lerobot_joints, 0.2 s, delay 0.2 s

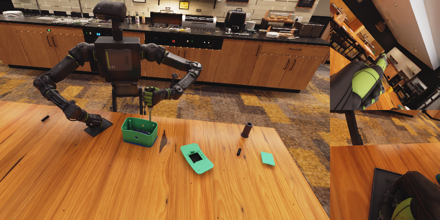R joints 61 41 -78 90 104 -81 -73, 380 -154 -1, -14 -13 -98, -48 88 -5, 0, tips 18 38 106, 19 52 108, 7 44 71, -10 40 62, -21 39 57. L joints 57 66 -69 106 14 30 147, 468 129 298, -20 -98 8, -97 18 -16, 0, tips 55 -100 78, 22 -40 74, 6 -35 72, -11 -32 70, -28 -43 77. Torso joints 360. Base. Camera 1233 146 748, -80 13 -59, 12 99 5
{"right_j1.pos": 60.9, "right_j2.pos": 41.4, "right_j3.pos": -78.2, "right_j4.pos": 89.9, "right_j5.pos": 104.5, "right_j6.pos": -81.4, "right_j7.pos": -72.5, "right_grip.pos": 0, "right_thumb_x.pos": 17.6, "right_thumb_y.pos": 38.5, "right_thumb_z.pos": 106.2, "right_index_x.pos": 19.1, "right_index_y.pos": 51.6, "right_index_z.pos": 107.8, "right_middle_x.pos": 6.6, "right_middle_y.pos": 43.7, "right_middle_z.pos": 70.6, "right_ring_x.pos": -9.8, "right_ring_y.pos": 40.3, "right_ring_z.pos": 62.5, "right_little_x.pos": -21.4, "right_little_y.pos": 39.2, "right_little_z.pos": 56.9, "left_j1.pos": 56.9, "left_j2.pos": 66.1, "left_j3.pos": -68.6, "left_j4.pos": 106.3, "left_j5.pos": 14.1, "left_j6.pos": 29.6, "left_j7.pos": 147.3, "left_grip.pos": 0, "left_thumb_x.pos": 54.5, "left_thumb_y.pos": -99.7, "left_thumb_z.pos": 77.9, "left_index_x.pos": 21.5, "left_index_y.pos": -39.8, "left_index_z.pos": 74.3, "left_middle_x.pos": 5.6, "left_middle_y.pos": -35.0, "left_middle_z.pos": 71.8, "left_ring_x.pos": -10.7, "left_ring_y.pos": -32.2, "left_ring_z.pos": 70.3, "left_little_x.pos": -28.4, "left_little_y.pos": -43.5, "left_little_z.pos": 77.1, "t1.pos": 360.5, "forward.pos": 0.0, "left.pos": 0.0, "turn_left.pos": 0.0}

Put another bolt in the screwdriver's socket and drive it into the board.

{"right_j1.pos": 62.9, "right_j2.pos": 41.9, "right_j3.pos": -76.7, "right_j4.pos": 90.7, "right_j5.pos": 106.5, "right_j6.pos": -83.5, "right_j7.pos": -68.7, "right_grip.pos": 0, "right_thumb_x.pos": 17.7, "right_thumb_y.pos": 40.2, "right_thumb_z.pos": 105.8, "right_index_x.pos": 19.4, "right_index_y.pos": 50.3, "right_index_z.pos": 107.5, "right_middle_x.pos": 6.5, "right_middle_y.pos": 43.6, "right_middle_z.pos": 71.2, "right_ring_x.pos": -9.9, "right_ring_y.pos": 40.4, "right_ring_z.pos": 63.0, "right_little_x.pos": -21.2, "right_little_y.pos": 39.2, "right_little_z.pos": 57.8, "left_j1.pos": 57.7, "left_j2.pos": 63.5, "left_j3.pos": -67.4, "left_j4.pos": 107.0, "left_j5.pos": 14.8, "left_j6.pos": 28.7, "left_j7.pos": 146.8, "left_grip.pos": 0, "left_thumb_x.pos": 55.1, "left_thumb_y.pos": -99.8, "left_thumb_z.pos": 77.8, "left_index_x.pos": 21.5, "left_index_y.pos": -40.4, "left_index_z.pos": 71.1, "left_middle_x.pos": 5.4, "left_middle_y.pos": -37.7, "left_middle_z.pos": 69.0, "left_ring_x.pos": -10.9, "left_ring_y.pos": -33.5, "left_ring_z.pos": 66.7, "left_little_x.pos": -28.4, "left_little_y.pos": -43.3, "left_little_z.pos": 75.3, "t1.pos": 360.5, "forward.pos": -0.1, "left.pos": -0.1, "turn_left.pos": 0.0}
